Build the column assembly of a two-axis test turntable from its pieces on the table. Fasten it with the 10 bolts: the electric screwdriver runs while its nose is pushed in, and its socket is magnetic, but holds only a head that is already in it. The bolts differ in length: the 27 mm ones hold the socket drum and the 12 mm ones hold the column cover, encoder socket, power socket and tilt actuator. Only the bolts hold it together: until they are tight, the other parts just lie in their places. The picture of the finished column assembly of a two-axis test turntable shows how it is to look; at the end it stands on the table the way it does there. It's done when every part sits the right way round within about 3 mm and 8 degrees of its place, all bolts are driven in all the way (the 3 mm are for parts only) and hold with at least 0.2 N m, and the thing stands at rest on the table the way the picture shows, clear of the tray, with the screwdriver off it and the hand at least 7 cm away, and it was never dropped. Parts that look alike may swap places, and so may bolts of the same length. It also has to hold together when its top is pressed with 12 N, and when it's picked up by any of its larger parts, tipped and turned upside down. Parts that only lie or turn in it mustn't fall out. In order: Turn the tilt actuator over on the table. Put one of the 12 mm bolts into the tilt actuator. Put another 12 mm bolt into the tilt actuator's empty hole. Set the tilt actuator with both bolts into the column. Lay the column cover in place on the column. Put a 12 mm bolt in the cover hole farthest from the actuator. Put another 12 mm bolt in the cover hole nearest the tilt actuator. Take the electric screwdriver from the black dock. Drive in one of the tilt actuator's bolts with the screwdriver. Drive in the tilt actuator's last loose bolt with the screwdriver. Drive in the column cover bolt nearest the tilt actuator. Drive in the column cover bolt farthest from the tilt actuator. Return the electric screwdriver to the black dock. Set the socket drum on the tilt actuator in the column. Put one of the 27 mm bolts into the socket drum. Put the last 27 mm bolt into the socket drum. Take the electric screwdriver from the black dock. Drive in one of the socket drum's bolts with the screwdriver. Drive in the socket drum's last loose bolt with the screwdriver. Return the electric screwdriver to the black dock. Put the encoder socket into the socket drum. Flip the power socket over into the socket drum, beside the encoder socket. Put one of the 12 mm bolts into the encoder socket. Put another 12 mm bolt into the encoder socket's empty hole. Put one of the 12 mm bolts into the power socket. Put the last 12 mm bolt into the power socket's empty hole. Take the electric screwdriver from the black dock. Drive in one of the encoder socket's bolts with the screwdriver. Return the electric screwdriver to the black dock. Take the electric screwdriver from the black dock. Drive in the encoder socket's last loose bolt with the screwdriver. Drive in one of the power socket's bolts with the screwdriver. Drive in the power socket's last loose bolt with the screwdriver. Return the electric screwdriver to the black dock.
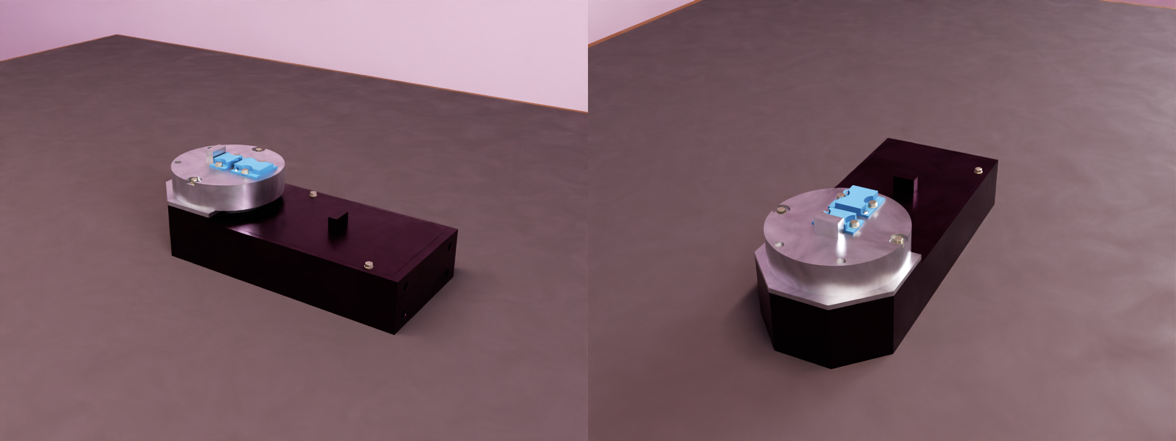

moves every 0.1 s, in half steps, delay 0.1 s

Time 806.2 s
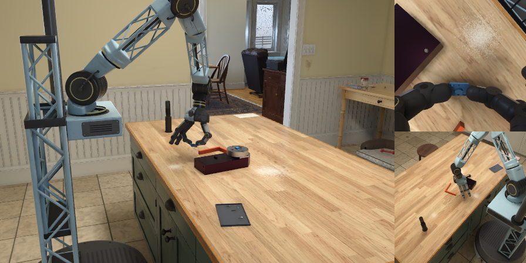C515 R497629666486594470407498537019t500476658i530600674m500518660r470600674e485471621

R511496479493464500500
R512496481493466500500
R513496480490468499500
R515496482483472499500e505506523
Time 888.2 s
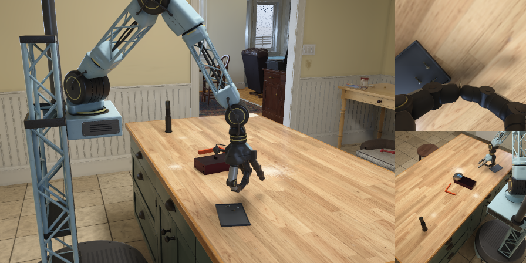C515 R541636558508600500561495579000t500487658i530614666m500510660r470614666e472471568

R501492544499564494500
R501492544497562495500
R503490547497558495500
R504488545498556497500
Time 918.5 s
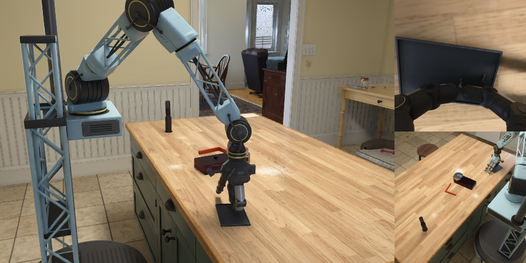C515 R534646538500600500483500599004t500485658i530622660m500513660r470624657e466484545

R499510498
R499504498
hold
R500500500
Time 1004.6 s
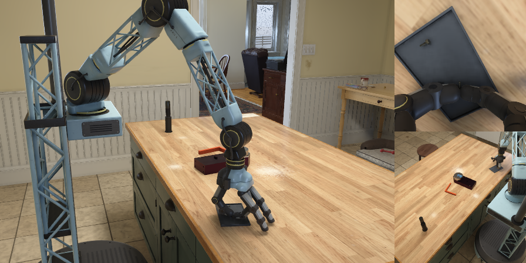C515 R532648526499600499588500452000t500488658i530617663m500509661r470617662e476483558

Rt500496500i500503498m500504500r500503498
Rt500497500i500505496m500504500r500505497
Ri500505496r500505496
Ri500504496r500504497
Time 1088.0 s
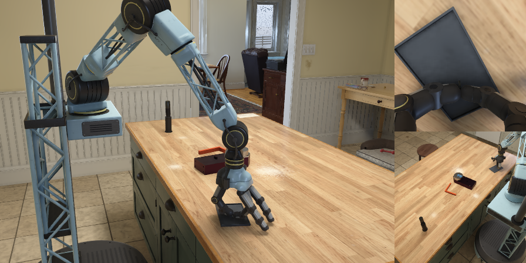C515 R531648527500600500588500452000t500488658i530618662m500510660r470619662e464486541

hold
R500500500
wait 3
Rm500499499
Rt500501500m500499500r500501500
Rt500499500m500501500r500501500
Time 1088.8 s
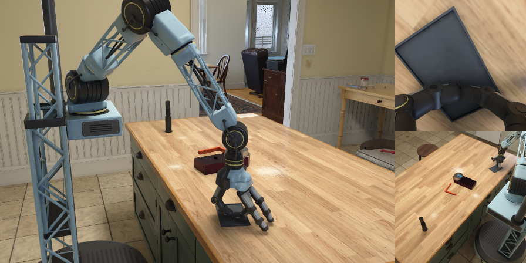C515 R531648527500600500588500452000t500488658i530618662m500510660r470619662e464486541

hold
Rt500498500m500502500
Rt500496500i500502498m500504500r500501499
Ri500504497m500503500r500503498
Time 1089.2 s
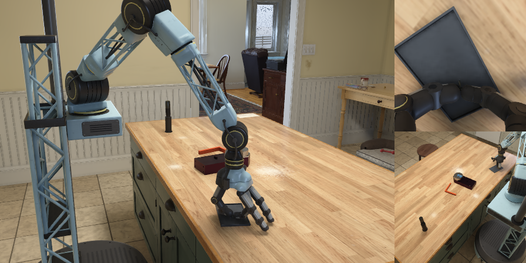C515 R531648527500600500588500452001t500487658i530618662m500511660r470620661e464486541

Ri500505496r500504496
Ri500504497r500504496
R500496500i500503498r500503497
R500492500t500498500i500502498m500502500r500502498
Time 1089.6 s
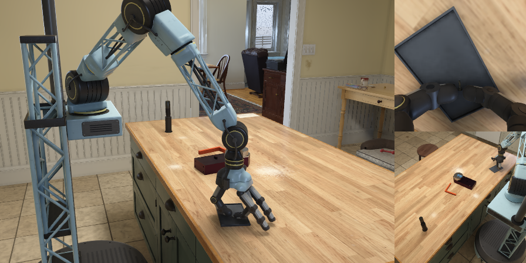C515 R531648527500600500588500452006t500484658i530623658m500514660r470623658e464486541

R500486500t500494500i500501499m500506500
R500482500t500492500m500508500
R500482500m500506500
R500484500
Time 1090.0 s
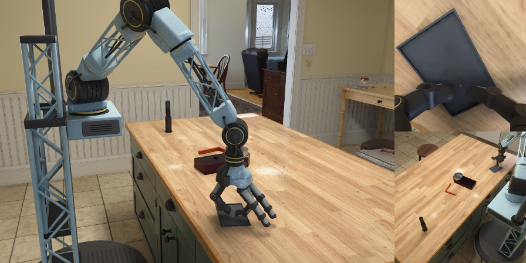C515 R531645526500600500588500452017t500479658i530624657m500520660r470624657e463484541

R500488500
R500490500
hold
hold
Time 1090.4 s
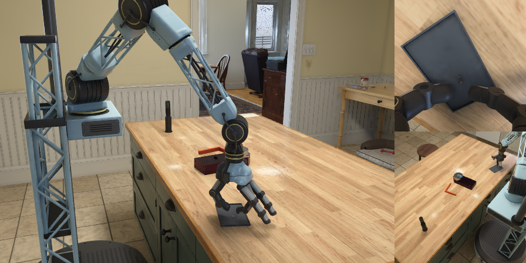C515 R531642526500600500588500452022t500476658i530624657m500521660r470624657e462482542

hold
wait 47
R501500502501498502500t500504500m500497500
R501504502501488502500t500507500m500495500
R500510500500480500500t500506500m500495500
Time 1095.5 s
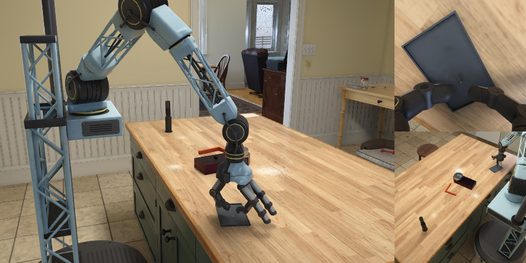C515 R532643527499600500588501453019t500478658i530624657m500520660r470624657e462483541

R500512500500476500500m500495500
R500510500500480500500t500503500m500495500
R500506500500488500500e496506490
Rt500501499i500499501m500496498r500499501
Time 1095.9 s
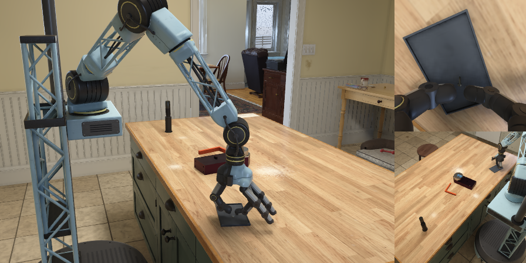C515 R532645526499600500594501467008t500483658i530624657m500514660r470624657e461485539

Rt500504497i500495504m500491495r500495504
Rt500507496i500493506m500489493r500493506
Rt500505497i500492506m500492496r500492506
Rt500499502i500504497m500506504r500504497
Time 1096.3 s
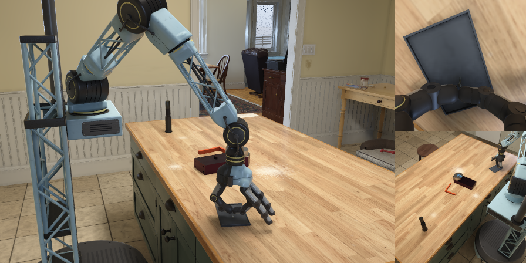C515 R532645527499600500595501468000t500487655i530619661m500506656r470619661e461485539

hold
hold
hold
Ri500501499
hold
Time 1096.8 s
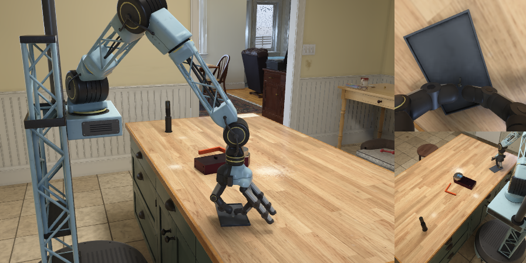C515 R532645527499600500595501468004t500485658i530624657m500513660r470624657e461485539

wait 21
R500502500
R500506500
R501510502
R501512502
R498512501
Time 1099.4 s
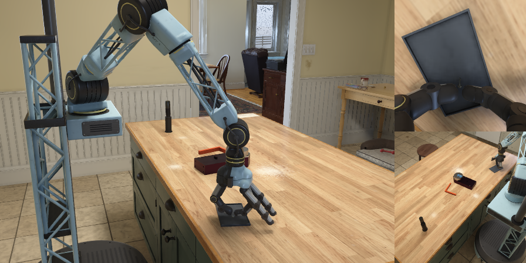C515 R532646527499600500595501468004t500485658i530625657m500513660r470624657e462486539

R498510501
hold
R500502500
hold
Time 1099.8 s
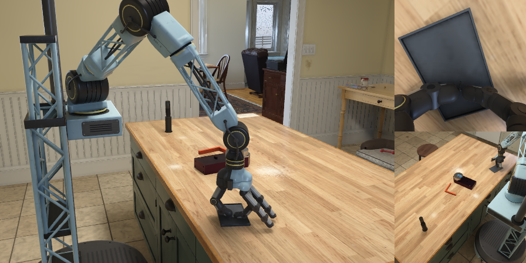C515 R532648527499600500595501468004t500485658i530625657m500513660r470624657e463487538

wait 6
Rt500501500m500499500
Rt500504500m500496500
Rt500505500m500495500
Rm500495500
Rt500500499m500499499
Rt500500499i500496503m500497498r500497503
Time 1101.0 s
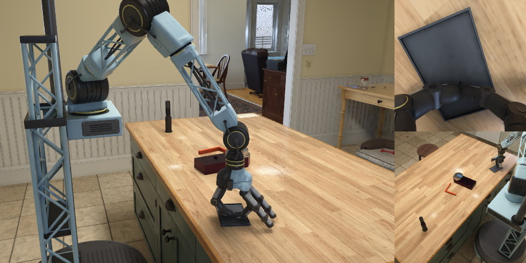C515 R532648527499600500595501468000t500488658i530625657m500510661r470624657e463487538

Ri500493506r500495504
Rt500502499i500493506r500495505
Ri500494505
R500498500i500495504r500495504
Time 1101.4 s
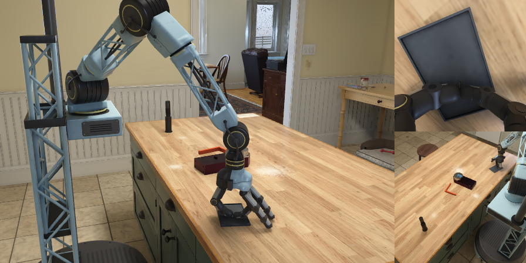C515 R532648527499600500595501468000t500487658i530619662m500510660r470620661e463487538

R500494500i500496503r500496503
R500492500
R500490500i500498501r500498501
R500490500r500498501
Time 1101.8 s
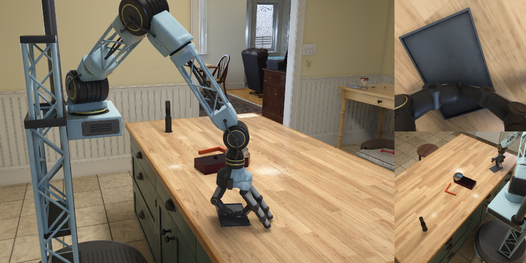C515 R532647527500600500595500468000t500487658i530614665m500510660r470616664e462487538

R500490500r500498501
hold
R500496500
hold
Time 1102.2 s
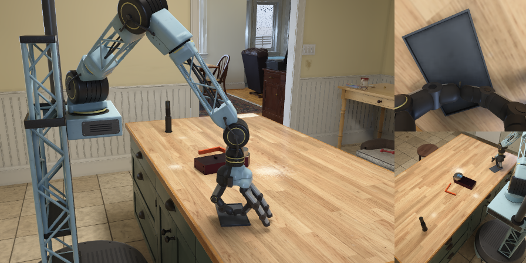C515 R532646527500600500595500468000t500487658i530613666m500510660r470613666e462485539

hold
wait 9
Rm500498499
hold
hold
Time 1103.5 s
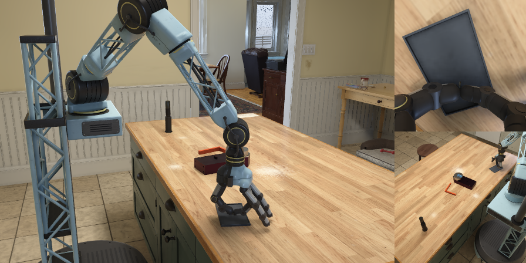C515 R532645526499600500595501468000t500487658i530613666m500510660r470613666e461485539

hold
hold
hold
Rt500502498
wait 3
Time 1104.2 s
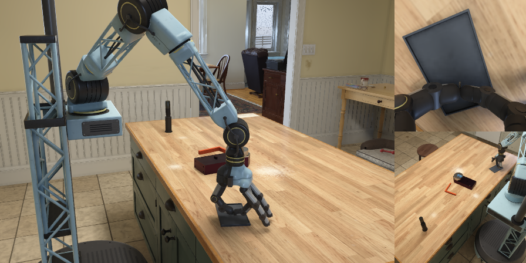C515 R532645526499600500595501468000t500487658i530613666m500510660r470613666e461485539

hold
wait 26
R499498503
R500494504497500499500
R501488513496500500500
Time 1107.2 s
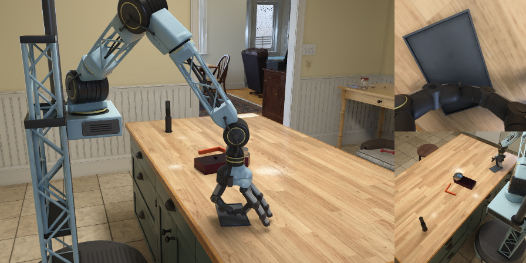C515 R532645527499600500595501468000t500487658i530613666m500510660r470613666e461485539

R503482528493498500500
R503480547487498498500e521464557
R504480568483498499500e530460575
R504478582478496499500e533460583
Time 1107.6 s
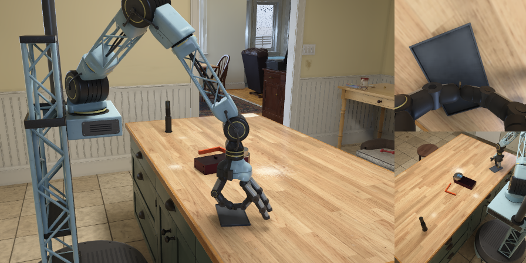C515 R532642532500600495595498468000t500487658i530613666m500510660r470613666e464480546

R505480591477496500500e531464584
R506480593474496500500e531472580
R506484590474496500500e528482568
R508484585477494500500e529486569
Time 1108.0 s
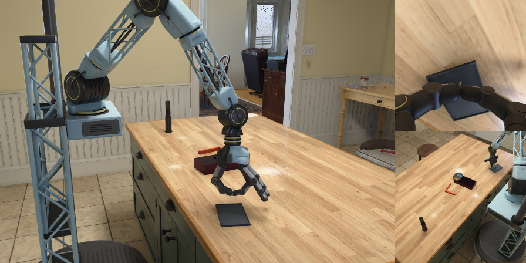C515 R533638550501598478596492472000t500487658i530613666m500510660r470613666e470473563

R505484581477494500500
R505484584476494499500e534486597
R505484591476494499500
R504484594476494499500
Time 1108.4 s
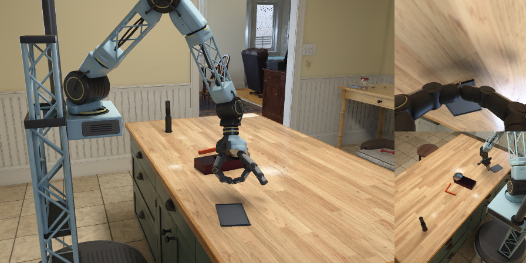C515 R535634567504593462597487477000t500487658i530613666m500510660r470613666e477469581

R507484599474494500500
R505484600474494500500e532510593
R505484596474492500500
R504482594474492500500
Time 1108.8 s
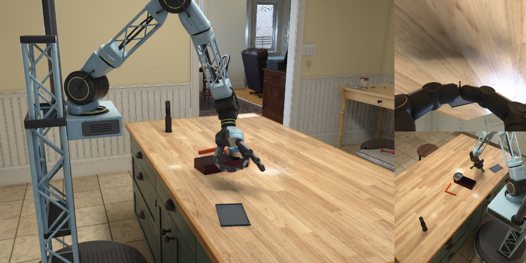C515 R536631587507584447597482484000t500487658i530613666m500510660r470613666e483469601

R503482597474492500500e522520590
R505482596474492500500
R506482593474490500500
R503480597474490500500
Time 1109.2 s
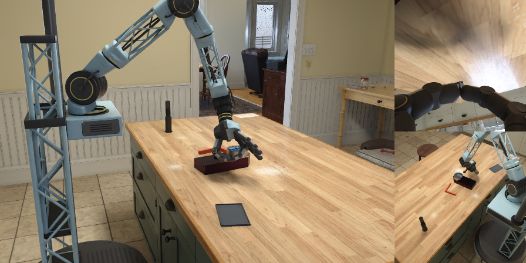C515 R537626607511573433598479494000t500487658i530613666m500510660r470613666e487473620

R503482597474490500500e515532585
R503484597475490501500
R505488596475490501500
R506488597474490500500
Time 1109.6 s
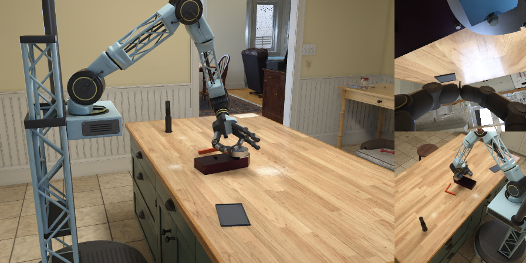C515 R538622627517560422598479505000t500487658i530613666m500510660r470613666e490479638

R507490595476490499500e507548583
R507492587477490500500
R505496570479492501500
R503500555484494501500
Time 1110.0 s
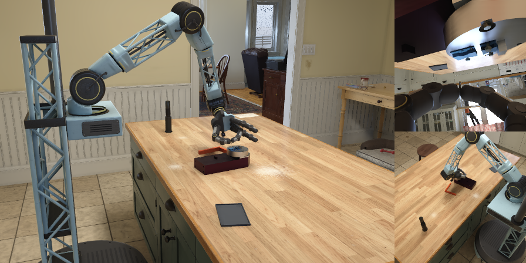C515 R539619646523546414597480515000t500487658i530613666m500510660r470613666e491488656

R501502532490496499500
R501504516494498499500
R501504509
R501502502498498501500
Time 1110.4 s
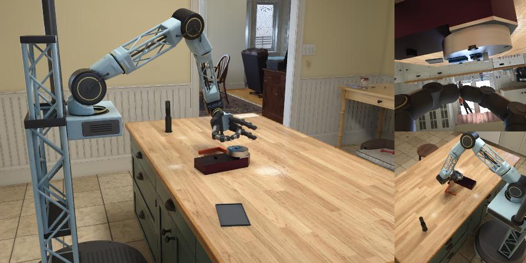C515 R540619655526539412596481520000t500487658i530613666m500510660r470613666e490493665

hold
R499500498500500500500
hold
hold
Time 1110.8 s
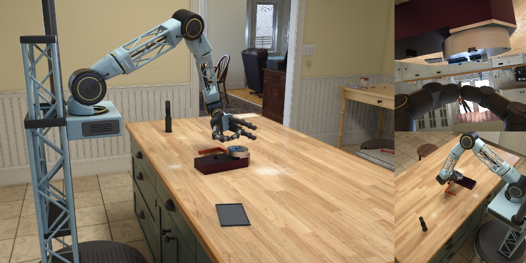C515 R540620655526538411596481520000t500487658i530613666m500510660r470613666e490494665

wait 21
R500502500
R500504500
R499510498
R499514498
R499518498e511514498
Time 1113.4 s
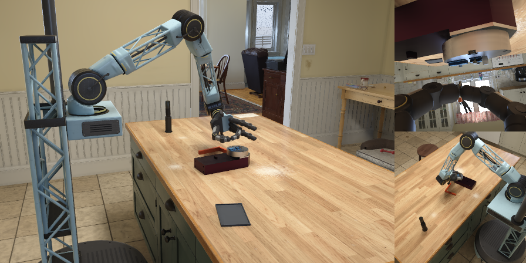C515 R540621655526538411596481520000t500487658i530613666m500510660r470613666e491495665

R500520500
R501520497
R501518497
R499512498
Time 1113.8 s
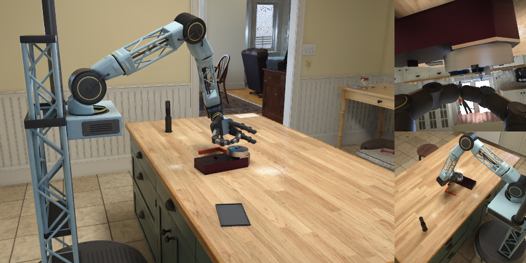C515 R540625655526538411596481520000t500487658i530613666m500510660r470613666e493498666

R499508498
R500506500
R500504500
R500504500
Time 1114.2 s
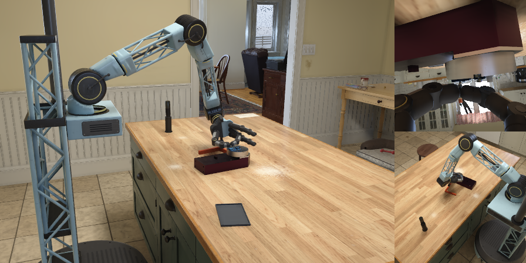C515 R540627654526538411596481520000t500487658i530613666m500510660r470613666e493500666

hold
R500502500
R500502500
hold
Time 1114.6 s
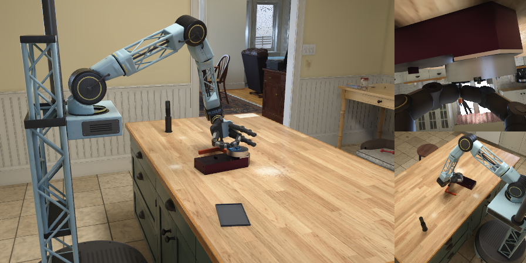C515 R540627654526538411596481520000t500487658i530613666m500510660r470613666e493500666

hold
hold
R499500498
hold
hold
R500500500
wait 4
R500502500
hold
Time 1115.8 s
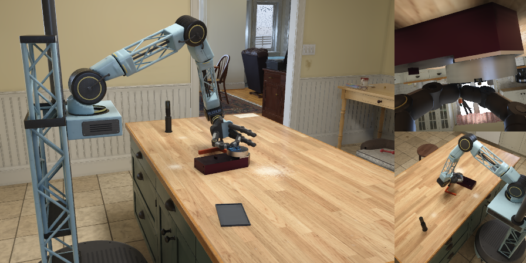C515 R540628654526538411596481520000t500487658i530613666m500510660r470613666e493500667

hold
hold
hold
hold
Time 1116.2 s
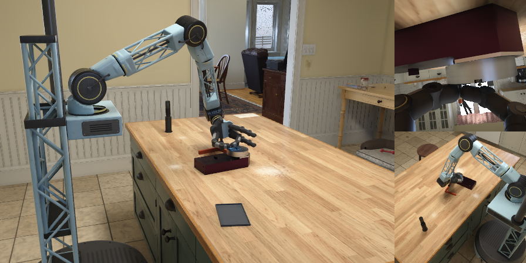C515 R540628654526538411596481520000t500487658i530613666m500510660r470613666e494500667

hold
hold
hold
hold
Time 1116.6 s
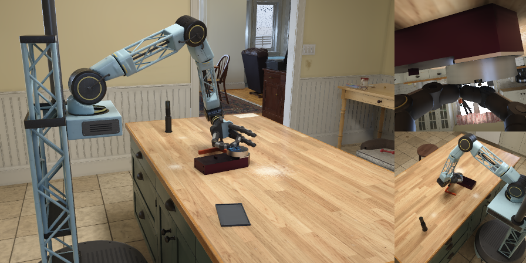C515 R540628654526538411596481520000t500487658i530613666m500510660r470613666e494500667

hold
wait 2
R501500502
hold
Rt500502500m500497499
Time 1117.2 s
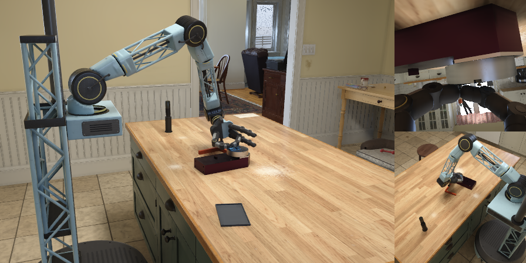C515 R540628655526538411596481520000t500487657i530613666m500510660r470613666e494500667

hold
R499500503
hold
hold
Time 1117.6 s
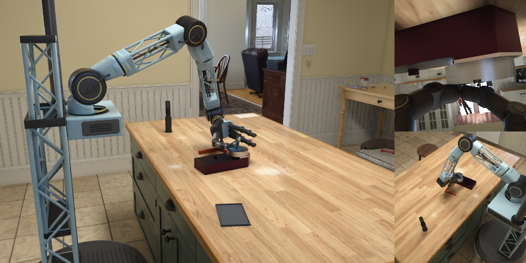C515 R540628655526538411596481520000t500488658i530613666m500508660r470613666e494500667

R501500502
hold
hold
Rm500498498
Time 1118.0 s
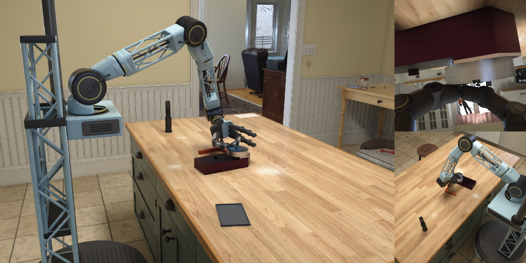C515 R540628655526538411596481520000t500488658i530613666m500508660r470613666e494501667

hold
hold
hold
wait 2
Ri500501499m500498499r500501500
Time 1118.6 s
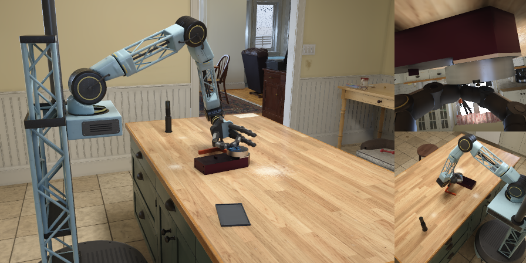C515 R540628655526538411596481520000t500488658i530613666m500509660r470613666e494501667

Rt500499499i500505496m500501499r500505496
Rt500497500i500510493m500504500r500510493
Rt500496500i500509493m500505500r500510492
Ri500507494
hold
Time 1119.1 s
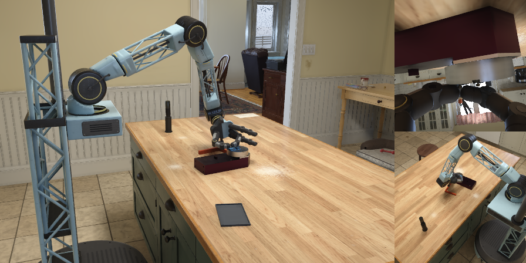C515 R540628655526538411596481520002t500486658i530622659m500511660r470622660e494501667

R500496500i500505496
R500492500i500505496
R497484499
R499478498
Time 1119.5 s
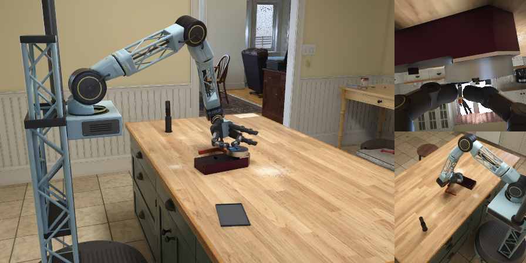C515 R540627655526538411596481520005t500485658i530622660m500513660r470625657e493500667

R500478500
R500482500
R500490500
hold
